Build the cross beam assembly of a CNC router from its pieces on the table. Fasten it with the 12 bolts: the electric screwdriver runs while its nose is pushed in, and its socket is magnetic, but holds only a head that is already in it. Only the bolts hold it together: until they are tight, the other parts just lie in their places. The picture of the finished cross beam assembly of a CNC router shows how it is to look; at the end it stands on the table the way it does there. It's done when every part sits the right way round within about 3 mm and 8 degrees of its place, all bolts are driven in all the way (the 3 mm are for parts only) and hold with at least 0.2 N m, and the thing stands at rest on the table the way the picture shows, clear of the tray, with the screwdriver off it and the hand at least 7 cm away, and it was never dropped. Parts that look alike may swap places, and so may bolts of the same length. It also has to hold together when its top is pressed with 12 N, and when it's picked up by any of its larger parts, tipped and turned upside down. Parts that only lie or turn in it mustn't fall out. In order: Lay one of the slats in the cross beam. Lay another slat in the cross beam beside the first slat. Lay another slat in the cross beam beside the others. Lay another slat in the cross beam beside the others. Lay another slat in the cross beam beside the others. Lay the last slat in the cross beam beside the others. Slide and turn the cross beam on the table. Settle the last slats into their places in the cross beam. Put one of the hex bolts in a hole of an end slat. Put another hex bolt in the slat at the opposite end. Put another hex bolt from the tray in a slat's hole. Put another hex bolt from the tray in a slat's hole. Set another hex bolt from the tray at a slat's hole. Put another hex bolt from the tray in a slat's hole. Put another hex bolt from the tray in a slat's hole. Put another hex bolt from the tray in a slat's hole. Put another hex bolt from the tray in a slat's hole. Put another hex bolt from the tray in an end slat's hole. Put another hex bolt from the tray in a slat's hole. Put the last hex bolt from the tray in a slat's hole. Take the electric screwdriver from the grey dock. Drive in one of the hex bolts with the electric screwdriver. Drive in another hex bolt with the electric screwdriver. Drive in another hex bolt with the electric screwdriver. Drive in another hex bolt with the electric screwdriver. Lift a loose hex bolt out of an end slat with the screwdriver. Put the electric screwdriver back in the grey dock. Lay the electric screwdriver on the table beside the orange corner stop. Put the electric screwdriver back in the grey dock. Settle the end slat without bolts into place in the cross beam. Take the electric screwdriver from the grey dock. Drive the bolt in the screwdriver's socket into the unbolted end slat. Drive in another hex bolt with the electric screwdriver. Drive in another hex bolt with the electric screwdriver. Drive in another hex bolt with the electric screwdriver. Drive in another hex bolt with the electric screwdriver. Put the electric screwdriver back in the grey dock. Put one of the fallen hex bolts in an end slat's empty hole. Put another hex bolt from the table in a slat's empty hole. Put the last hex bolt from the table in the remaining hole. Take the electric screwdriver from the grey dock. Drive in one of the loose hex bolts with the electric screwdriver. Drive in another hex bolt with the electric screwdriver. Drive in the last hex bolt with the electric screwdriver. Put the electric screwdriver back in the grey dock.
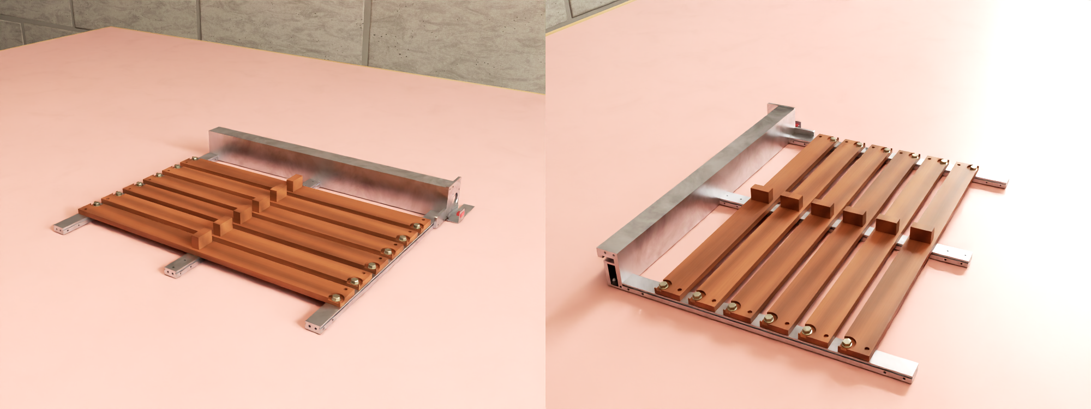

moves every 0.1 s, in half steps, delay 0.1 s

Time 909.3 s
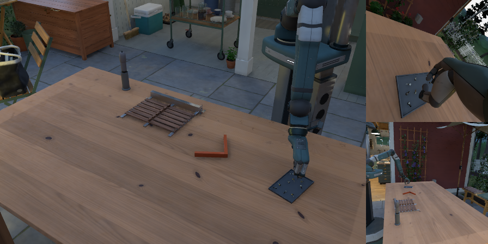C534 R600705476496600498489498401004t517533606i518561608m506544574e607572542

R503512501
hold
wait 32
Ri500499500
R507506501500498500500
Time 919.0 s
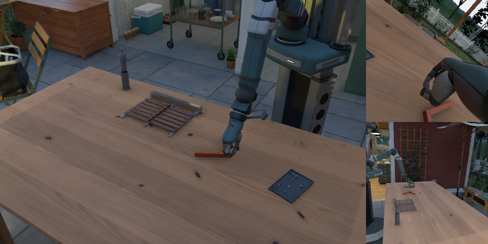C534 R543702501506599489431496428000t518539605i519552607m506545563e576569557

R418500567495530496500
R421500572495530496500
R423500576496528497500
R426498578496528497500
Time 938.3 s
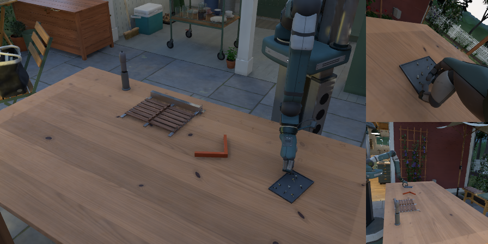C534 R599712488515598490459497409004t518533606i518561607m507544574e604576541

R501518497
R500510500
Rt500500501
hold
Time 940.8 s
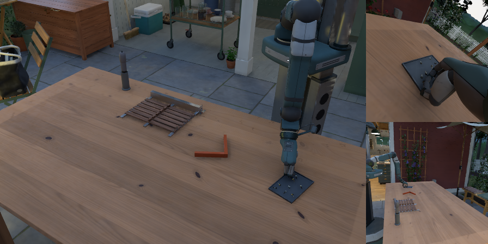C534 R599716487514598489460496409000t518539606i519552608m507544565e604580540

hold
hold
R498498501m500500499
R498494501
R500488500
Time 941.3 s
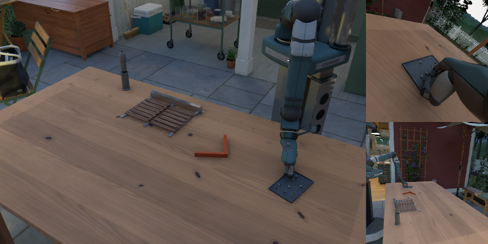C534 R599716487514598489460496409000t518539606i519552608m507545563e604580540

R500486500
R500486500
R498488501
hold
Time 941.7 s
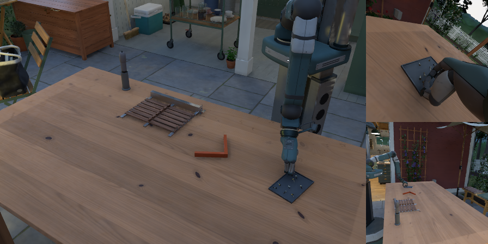C534 R599713487514598489460496409000t518539606i519551607m507545562e604577541

R500498500
hold
hold
hold
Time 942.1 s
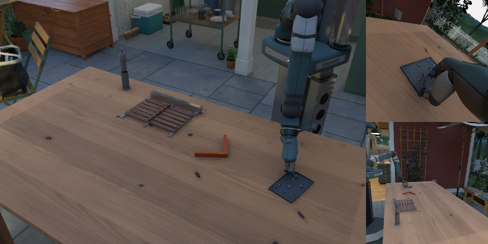C534 R599712487514598489460496409000t518539606i519551607m507545562e604577541

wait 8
R500494500
R498474501
R488456502500504500500
R462448502500508500500t500504498
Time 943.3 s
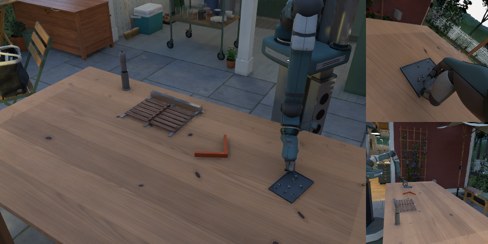C534 R599710487514598489460496409000t518539606i519551607m507545562e604575542

R436454500500514500500
R413476504502518499500
R400494508502522499500
R394500514500522500500
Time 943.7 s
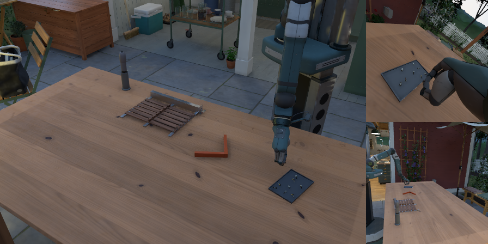C534 R587701487514598488451496413000t518539606i519551607m507545562e598567547

R391500518500522500500
R395500520500522500500
R398502525500522500500
R396502531498522501500
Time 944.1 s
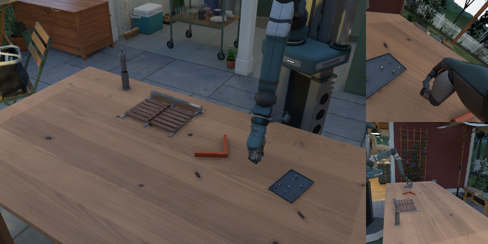C534 R564701490512598486437497422000t518539606i519551607m507545562e587569551

R395502536498522501500
R396500543500522500500
R400500547500522500500
R402498550500522500500
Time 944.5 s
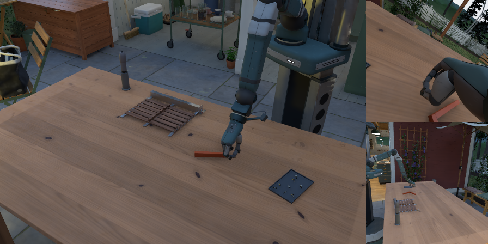C534 R542702497510598484425497434000t518539606i519551607m507545562e576570556

R406496553500522500500
R410496556500520500500
R412498561500520500500
R416498563500520500500
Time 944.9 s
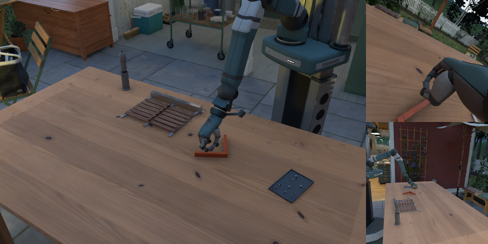C534 R522701508508598482415497447000t518539606i519551607m507545562e566571563

R417498565500520500500
R418498567498520501500
R417496570498522501500
R420498575500522500500
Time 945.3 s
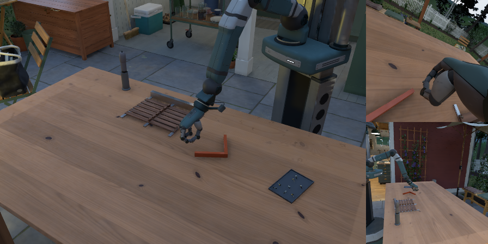C534 R504701521506598480408497461000t518539606i519551607m507545562e558572571

R424500577500520500500
R429502579500520500500
R433500582500520500500
R436500587500520500500
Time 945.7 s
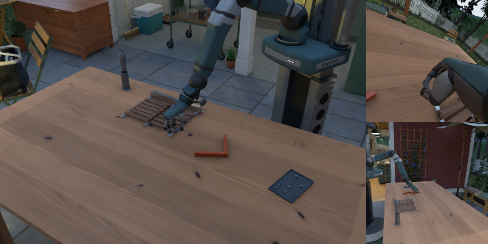C534 R488701537503598479403498475000t518539606i519551607m507545562e551574580

R438502588500520500500
R443504588500520500500
R445504591500518500500
R447502592500518500500
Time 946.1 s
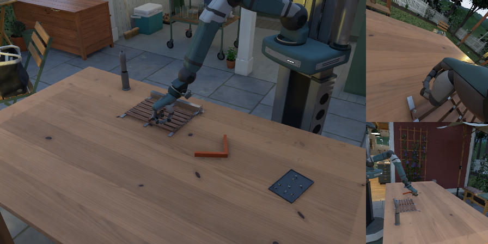C534 R475701555500598478400498490000t518539606i519551607m507545562e546576590

R448500594498520501500t500505498
R452500596498520501500
R456500599501518502500
R459500601501518502500
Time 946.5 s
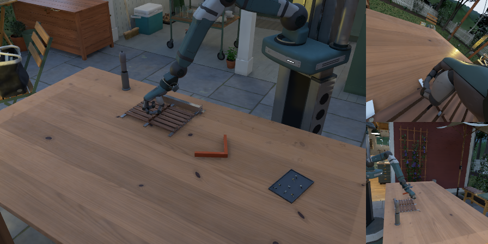C534 R463701575497597477400498505000t518539606i519551607m507545562e542578600

R463498604500518500500i501495497
R470498605500518500500
R473496606500518500500
R476496604500518500500
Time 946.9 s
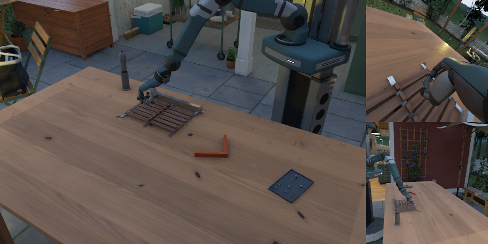C534 R455701597494597478402498519000t518540606i519551607m507545562e539580611

R480498602500516500500
R482500598500516500500
R487508586500514500500
R491518571501510502500
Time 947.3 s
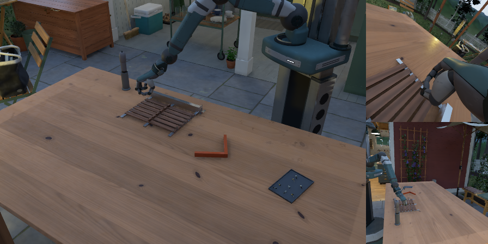C534 R451701618491597479405498531000t518540606i519551607m507545562e538582622

R494528551501508502500
R498532530
R499528512
R502516504
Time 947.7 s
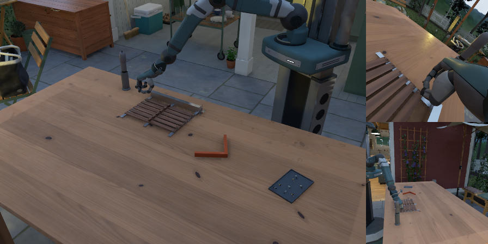C534 R449707629490597480407498537000t518540606i519551607m507545562e537589627

R501504502
hold
hold
hold
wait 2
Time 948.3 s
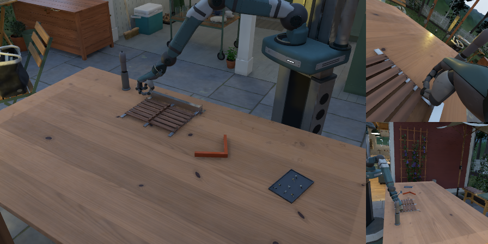C534 R449708630489597480407498537000t518540606i519551607m507545562e537589627

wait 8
R499502494
R499504480500496500500
R496506472
R496510472500496500500
R499514480500496500500
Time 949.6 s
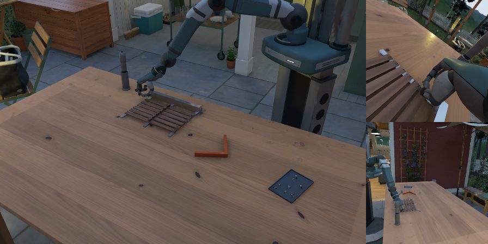C534 R449709625490597480406498535000t518540606i519551607m507545562e536591625

R501516490
R500514496
R499510498
hold
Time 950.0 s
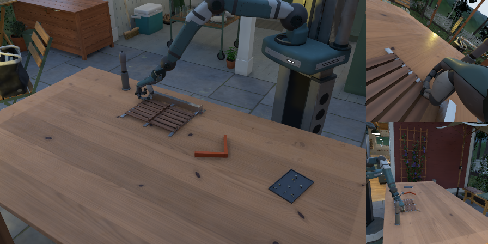C534 R449712623490597480406498534000t518540606i519551607m507545562e536593624

R500502500
hold
hold
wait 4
Rt500503499i500497499
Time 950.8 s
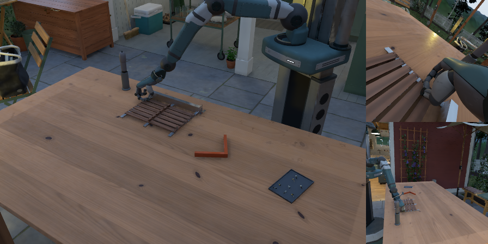C534 R449713623490597480406498534000t518540606i519551607m507545562e536593624

Rt500501500i500499500
Rt500498500i500502500
Rt500495500i499504499
Rt500495501i499505500
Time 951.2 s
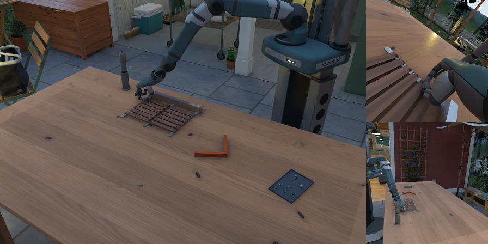C534 R449713623490597480406498534000t518539606i519552608m507545562e536593624

Rt500498500i499506500m500499503
Rm500499506
Rm499500507
Rm499500506
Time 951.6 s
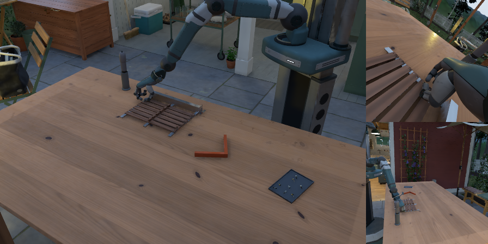C534 R449713623490597480406498534001t518536606i518558607m507544567e536593624

Rm500500506
Rm500499504
Rm500500502
Rm500500501
R500496500
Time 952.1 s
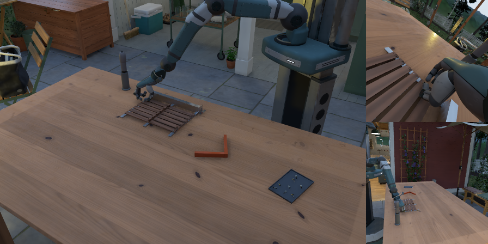C534 R449713623490597480406498534000t518536606i518559608m506543573e536593624

R499492498
R500490496500498500500
R497492490t500504500i501495500
R493494483500496500500
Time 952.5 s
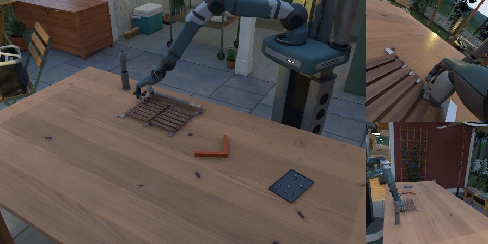C534 R449712623490597480406498533000t518536606i518559608m507543574e536592624

R493500479i501495500
R495504482499496498500i500495500
R498508488t500502500
R497508495t500503500
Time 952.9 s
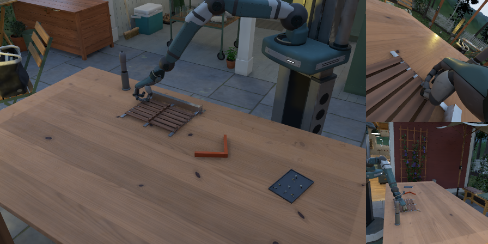C534 R447712619491598480405498531000t518539606i519553608m507543574e536593622

R498508501t500504500
R502506504500500500500t500501499i501497498m500500499
R503504505t500501499m500500498
R504502507500502500500m500500497
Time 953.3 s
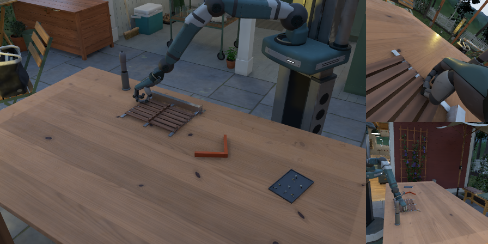C534 R447713619492598480405498531000t518541607i519552609m507543574e535595622

R504502507
R502500508m500500498
R502498508
R501496506500502500500m500500499
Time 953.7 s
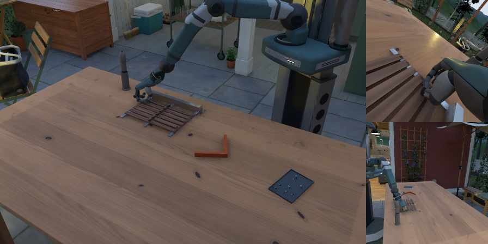C534 R448713620491598480405498532000t518540606i520550607m507543571e536594623

R501496506
R504498507
R503496505
R501490502
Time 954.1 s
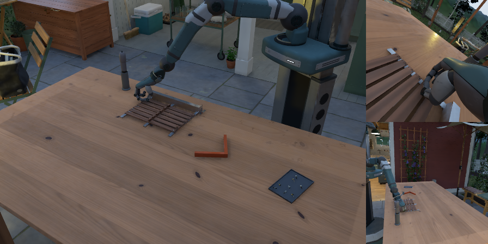C534 R448713622491598480405498533000t517540606i520550607m507543570e536593624

R502484512500502500500
R507480539500508500500
R509482550500508500500
hold
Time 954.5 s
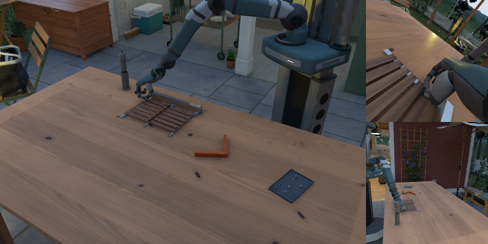C534 R449710626491597480406498535000t517540606i520550607m507543570e536590626

R501498506
hold
hold
hold
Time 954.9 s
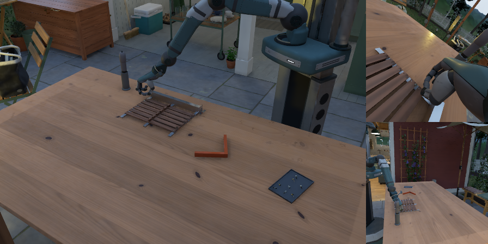C534 R450709629490598480407498537000t517540606i520550607m507543570e537589627

hold
hold
hold
hold
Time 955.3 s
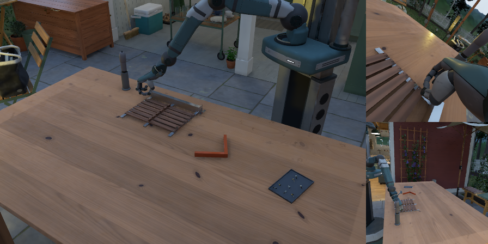C534 R450709629490598480407498537000t517540606i520550607m507543570e537589627

hold
hold
hold
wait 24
R500488500t500501499i500500499
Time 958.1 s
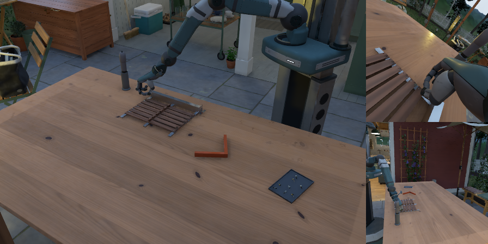C534 R450709629490598480407498537000t517540606i520550607m507543570e537589627

R500468500t500497500i499504501m500500502
R500454484500498500500t500494500i499509500m500500504
R500448457500492500500t500493501i498510501m500500504
R501458431500488500500t500495500
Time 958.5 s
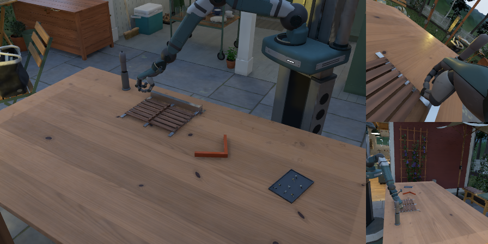C534 R450703628490598480407498536000t517538606i519554608m507543572e538584627

R506480410500484500500
R512496400500482500500t500499500
R514498399500482500500
R517500397499482498500
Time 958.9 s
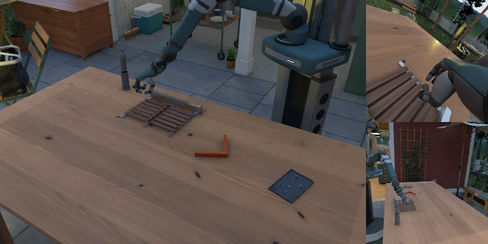C534 R451697611492598480403497525004t517533606i518561608m507543574e539579618

R518502395499482498500
R520502394500482500500
R525502398500482500500
R530500400500482500500
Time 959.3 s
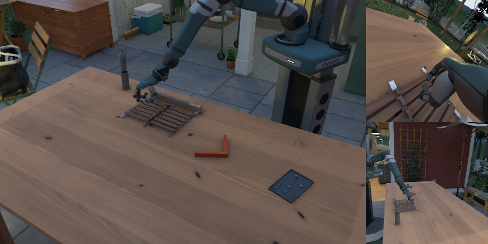C534 R455697589495598479401498512004t517533606i518561608m507543574e540578608

R534500402500482500500
R536502403500482500500
R539500404500482500500
R540500406500482500500
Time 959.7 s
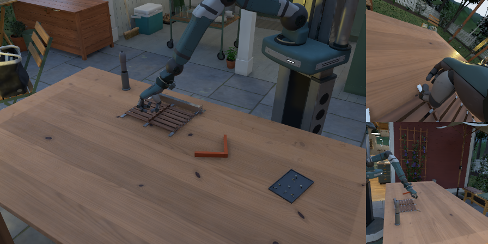C534 R462698568498598479400498498004t517533606i518561608m507543574e543577597

R543500407500482500500
R547500406500482500500
R550498407500480500500
R554498410500480500500
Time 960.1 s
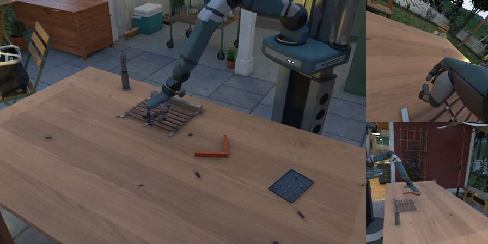C534 R473698546501598480401498483004t517533606i518561608m507543574e548576585

R556498411500482500500
R559498416500482500500
R563500418502482499500
R568500420502482499500
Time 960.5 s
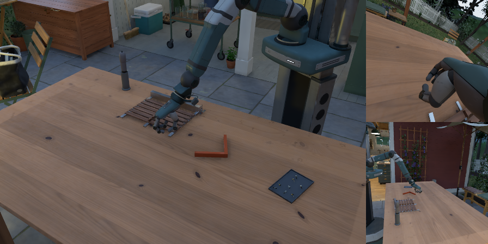C534 R483697530503598481404498471004t517533606i518561608m507543574e552576578

R568498420500482500500
R568496420500482500500
R568498425500482500500
R570500428500482500500
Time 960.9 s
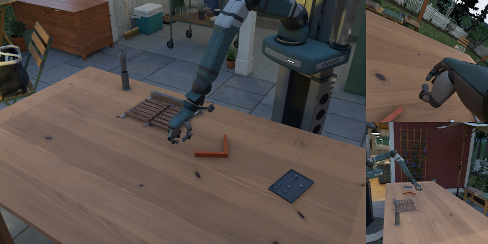C534 R498697513506598482410498457004t517533606i518561608m507543574e558575570

R575500428500480500500
R578500433500480500500
R582500438500480500500
R584498441500482500500
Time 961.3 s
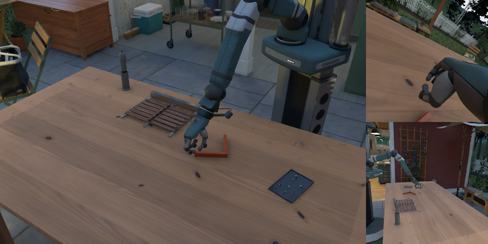C534 R513697498508598484417498445004t517533606i518561608m507543574e566574562

R586498445500482500500
R590498447500482500500
R593498452500482500500
R594498456500482500500
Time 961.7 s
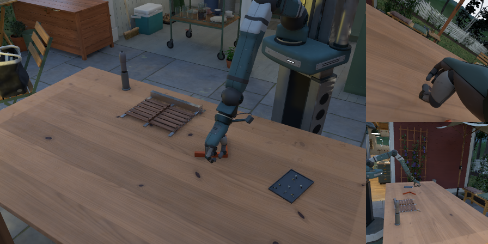C534 R532697486510598485425498434004t517533606i518561608m507543574e574573556

R596500455500480500500
R597502457500480500500
R597502461500482500500
R595500465499484498500
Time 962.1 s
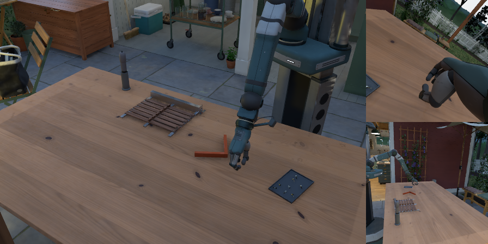C534 R552697477512599487436498423004t517533606i518561608m507543574e584572550

R590500472499484498500
R579506478500486500500
R566512483500488500500
R548518488500492500500
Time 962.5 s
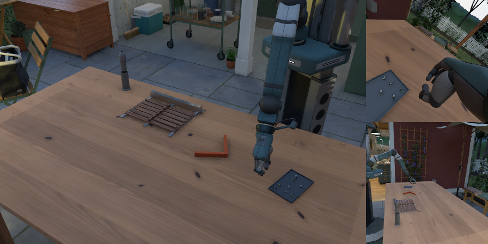C534 R571698471513598489445498416004t517533606i518561608m507543574e592572546

R526524493500496500500
R512522498
R504512500
hold
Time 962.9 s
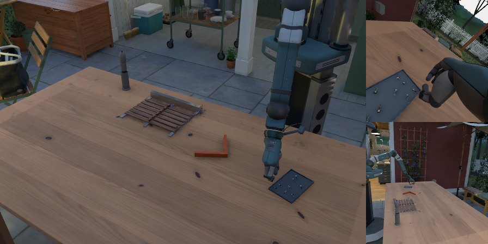C534 R577702469514598489449498414004t517533606i518561608m507543574e595576544

R500500500500500500500
hold
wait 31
R501500502t500496500i500503500
R514500504502498499500t499486500i498514499
